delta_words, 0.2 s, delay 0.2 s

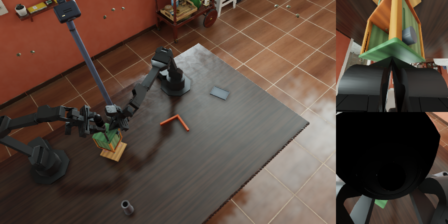R -333 966 600, 65 75 12, 19 0 -98, 36. L -337 1098 667, -70 64 -31, 41 1 -91, 0. Camera 1317, -3 82 57, 100 3 0

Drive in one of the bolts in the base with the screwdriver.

R right 0 tipaway 0 close 4 L right 0
